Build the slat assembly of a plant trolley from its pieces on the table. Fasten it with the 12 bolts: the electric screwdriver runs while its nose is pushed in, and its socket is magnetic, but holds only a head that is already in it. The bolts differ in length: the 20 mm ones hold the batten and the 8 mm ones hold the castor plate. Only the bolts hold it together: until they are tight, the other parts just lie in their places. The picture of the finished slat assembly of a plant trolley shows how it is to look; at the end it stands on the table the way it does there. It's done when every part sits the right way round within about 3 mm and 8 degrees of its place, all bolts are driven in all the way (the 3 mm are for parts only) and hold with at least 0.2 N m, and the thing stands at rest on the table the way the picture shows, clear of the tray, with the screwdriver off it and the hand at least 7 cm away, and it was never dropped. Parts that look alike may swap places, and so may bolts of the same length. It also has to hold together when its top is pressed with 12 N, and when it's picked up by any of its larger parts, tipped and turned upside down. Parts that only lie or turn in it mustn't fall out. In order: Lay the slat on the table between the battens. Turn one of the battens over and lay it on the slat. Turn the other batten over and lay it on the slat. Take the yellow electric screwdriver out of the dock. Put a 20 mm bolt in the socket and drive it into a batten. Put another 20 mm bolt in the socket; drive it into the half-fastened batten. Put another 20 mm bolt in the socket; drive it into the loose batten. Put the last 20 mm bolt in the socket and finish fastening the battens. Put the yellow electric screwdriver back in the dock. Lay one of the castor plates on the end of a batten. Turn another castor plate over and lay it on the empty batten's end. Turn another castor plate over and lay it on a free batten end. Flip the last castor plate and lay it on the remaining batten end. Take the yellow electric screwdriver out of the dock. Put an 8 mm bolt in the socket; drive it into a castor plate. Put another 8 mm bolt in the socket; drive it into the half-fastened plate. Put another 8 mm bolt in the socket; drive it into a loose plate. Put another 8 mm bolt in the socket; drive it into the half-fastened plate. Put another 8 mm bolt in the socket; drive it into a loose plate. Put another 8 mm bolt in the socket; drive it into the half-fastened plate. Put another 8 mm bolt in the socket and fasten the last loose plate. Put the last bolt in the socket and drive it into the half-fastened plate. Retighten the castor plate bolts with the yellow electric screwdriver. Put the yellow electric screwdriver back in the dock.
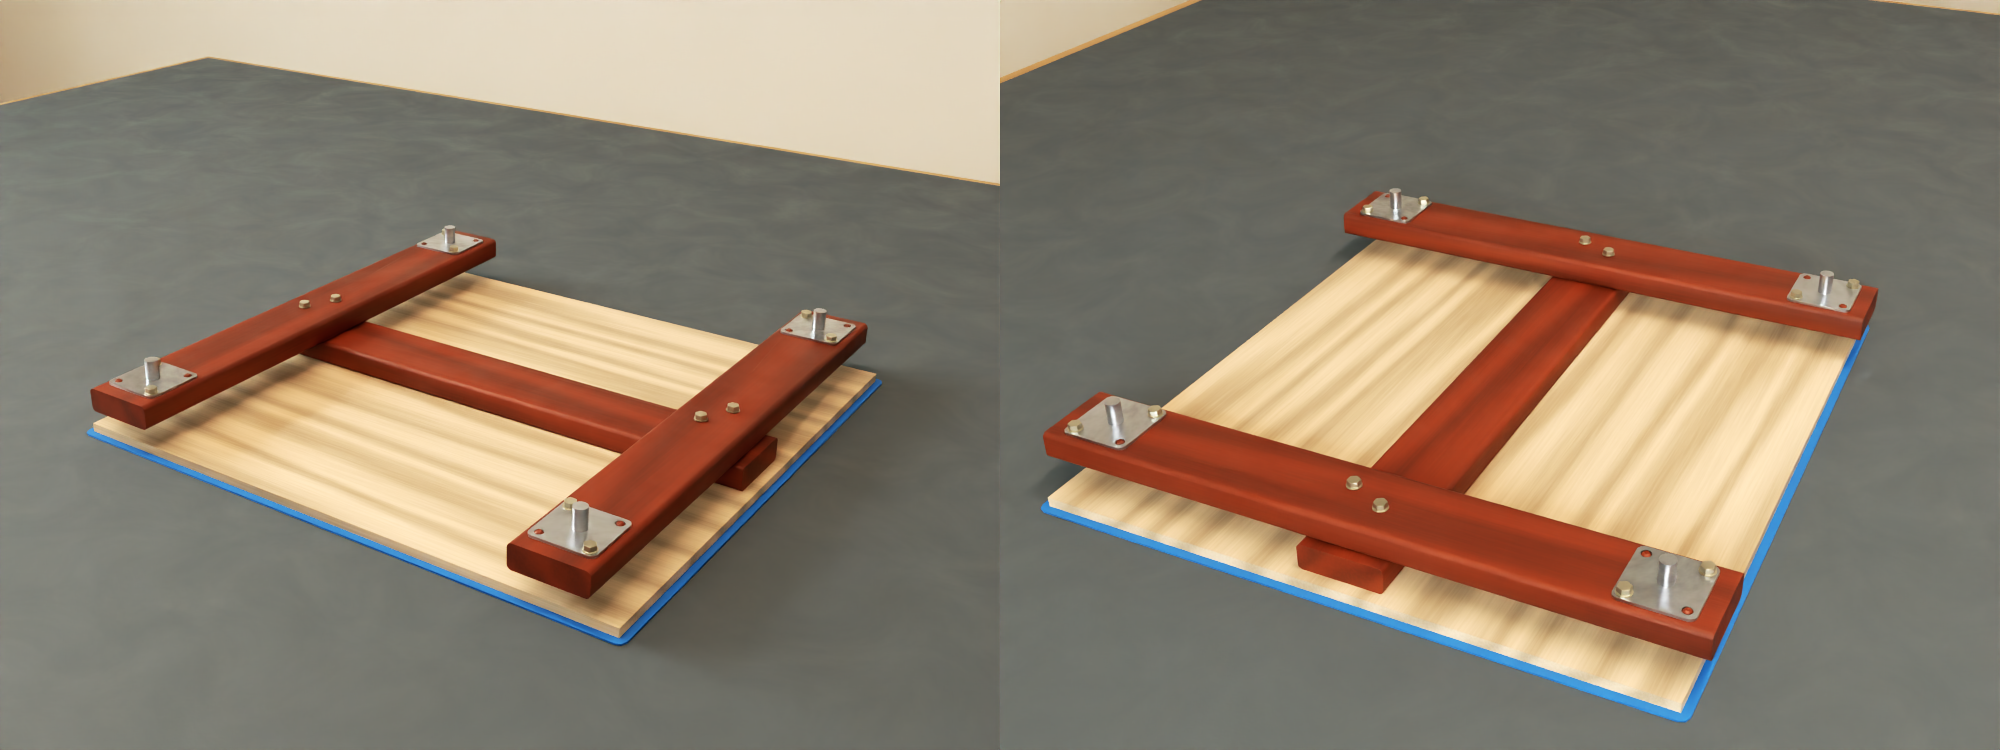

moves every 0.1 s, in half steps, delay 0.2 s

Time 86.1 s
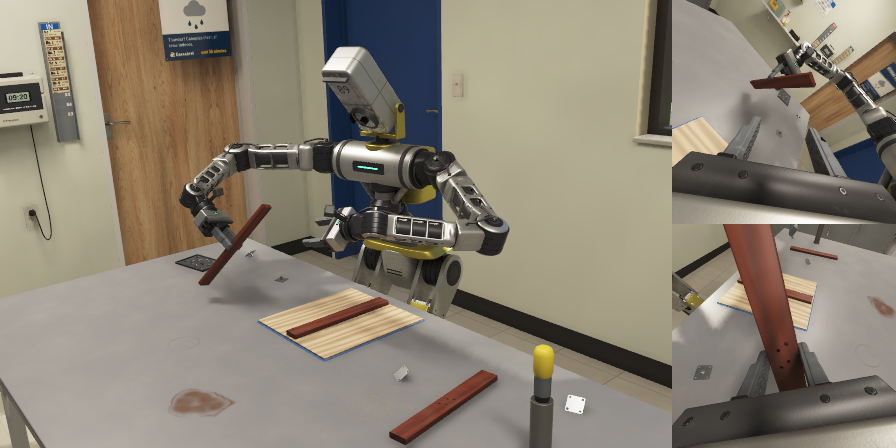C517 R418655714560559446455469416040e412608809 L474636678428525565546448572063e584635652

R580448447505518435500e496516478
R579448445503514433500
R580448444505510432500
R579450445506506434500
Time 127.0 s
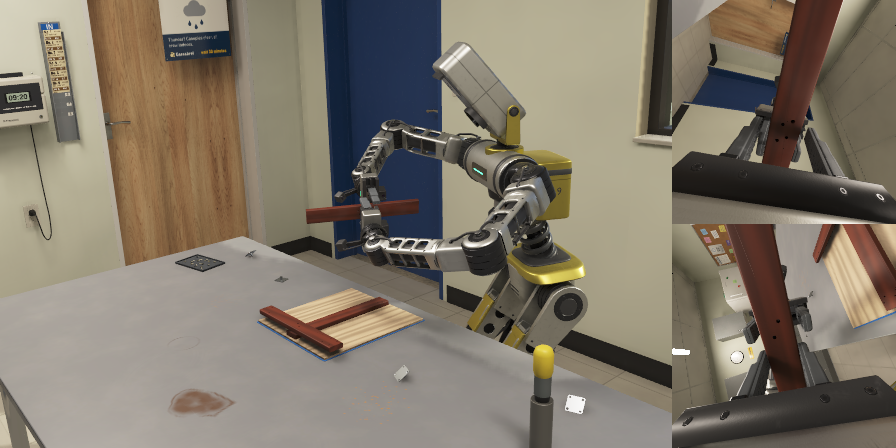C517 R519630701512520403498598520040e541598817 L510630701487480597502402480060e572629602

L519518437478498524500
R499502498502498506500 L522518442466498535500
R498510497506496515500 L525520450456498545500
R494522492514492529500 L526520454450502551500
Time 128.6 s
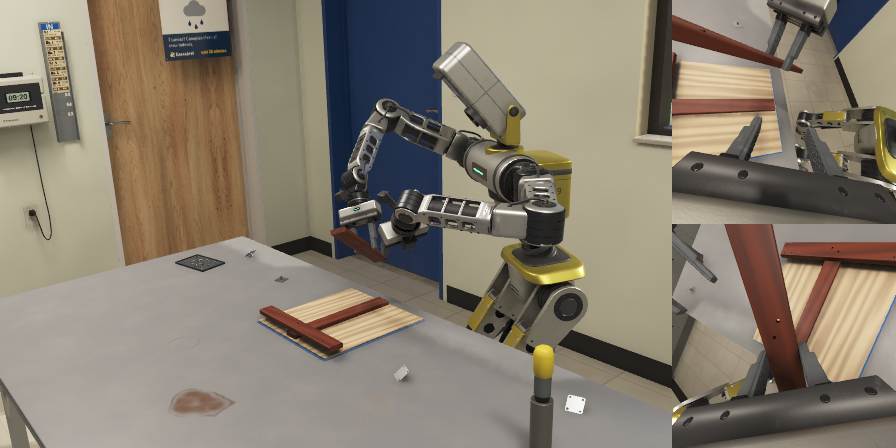C517 R510657692508581442406525522040e533576780 L529644657491573568596487526060e598609588

R481550487536442529500e489544431 Le500494500
R479550488538440525500
R479544485537438520500e491556427 L498496501500500500500
R485550486535442514500e493570433
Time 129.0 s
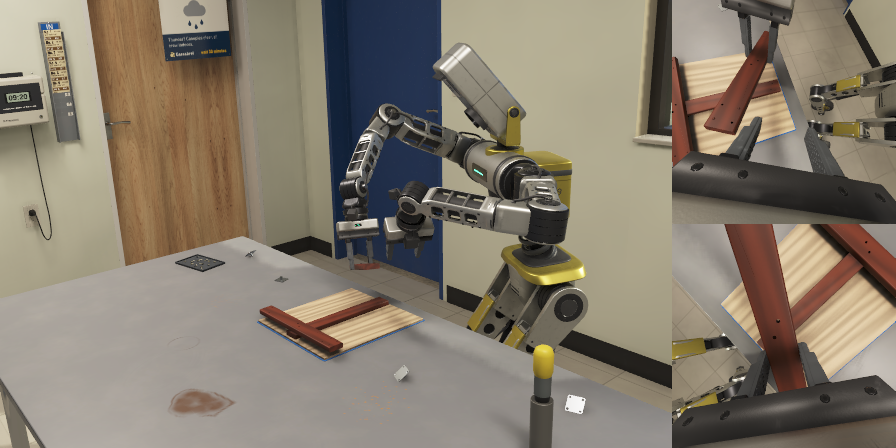C517 R506668689505595469401500483040e531580762 L532646652493582557599500513060e599608588

R485554489529454509500e496574446
R490552493519470506500e497568465
R496542498510486503500 L501500502
R498528501
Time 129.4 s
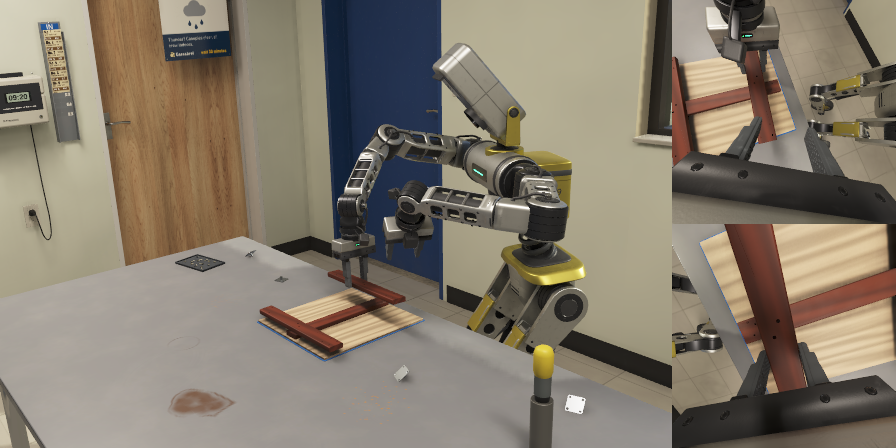C517 R503677687502600493415498447040e530594748 L531646653493582557599500513060e599607588

hold
R500502500
hold
hold
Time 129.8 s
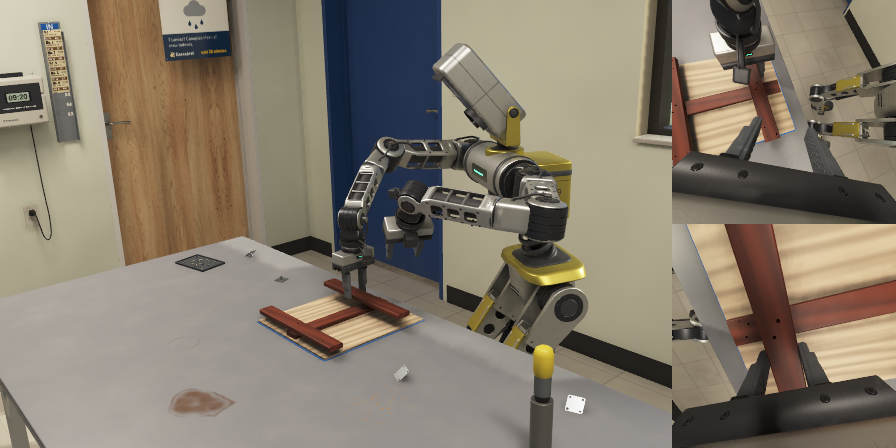C517 R501685686501600500421501439040e530600745 L531646653493582557599500513060e599607588

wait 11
R505500504
R513500511
R522502521
R532504526
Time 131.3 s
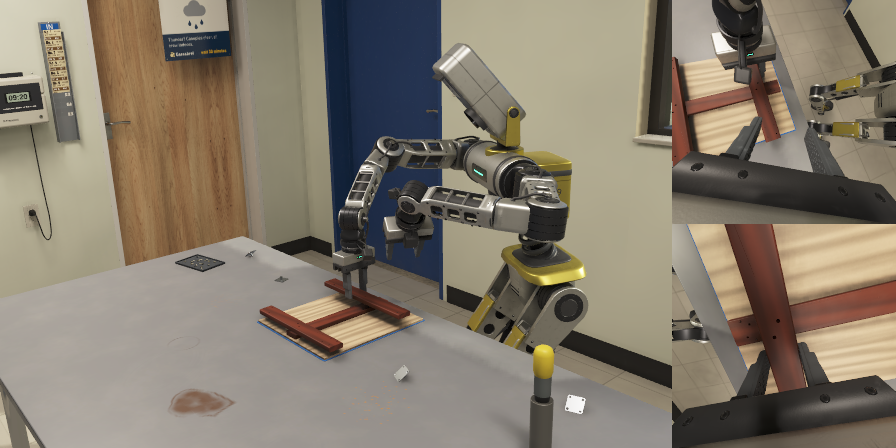C517 R502685687501600500420500440040e530600746 L531646653493582557599500513060e599607588

R534506527499500498500
R531506522
R521508515
R507510507
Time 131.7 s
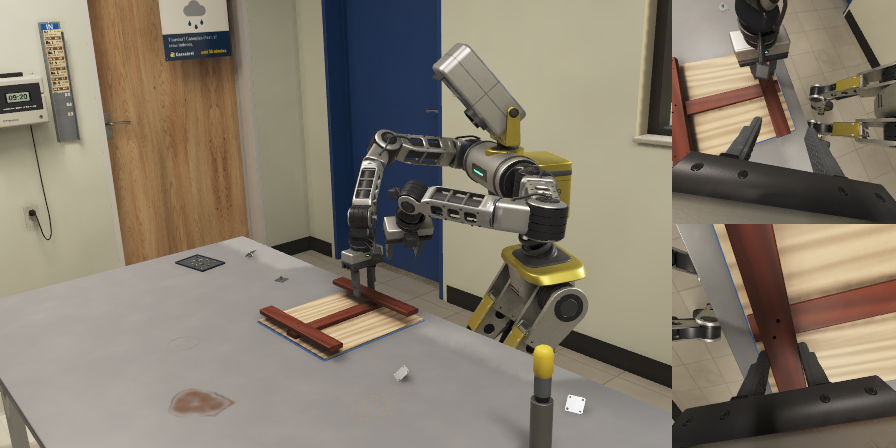C517 R508686692501600499420500439040e529596751 L531646653493582557599500513060e599607588

R501512502
R500512500
R500508500
R500506500
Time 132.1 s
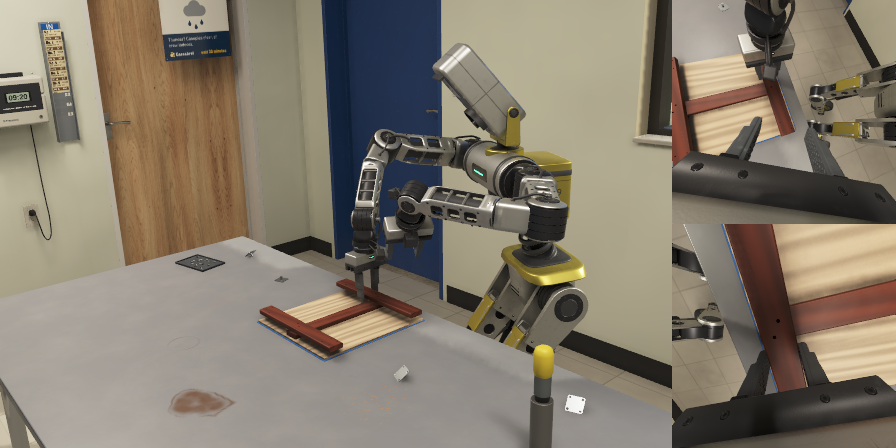C517 R510688693501600499420501439040e528595752 L531646653493582557599500513060e599607588

R500504500
hold
hold
hold
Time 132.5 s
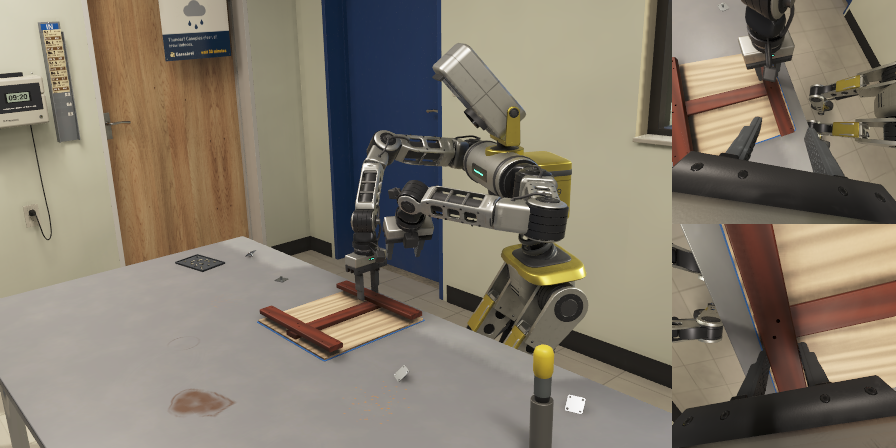C517 R510689693501600499420500439040e528596752 L531646653493582557599500513060e599607588

hold
hold
hold
R500502500500500500518
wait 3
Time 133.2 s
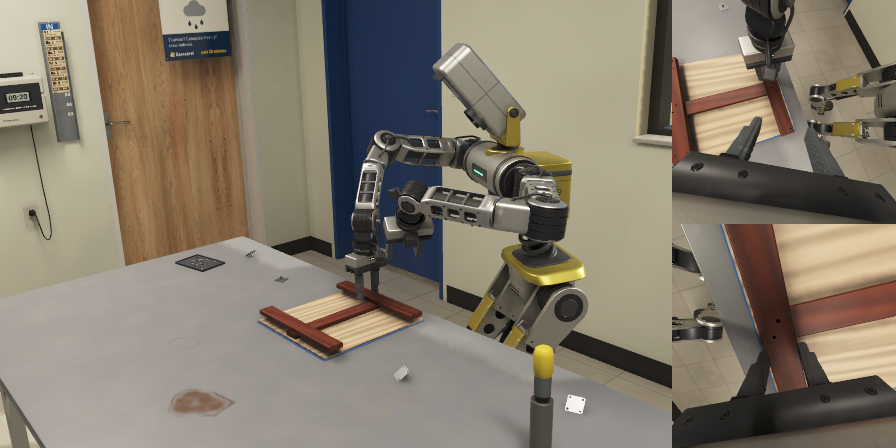C517 R510689693501600499420500439045e528596752 L531646653493582557599500513060e599607588

hold
R500492500
R498482501
R500468503
R501458502
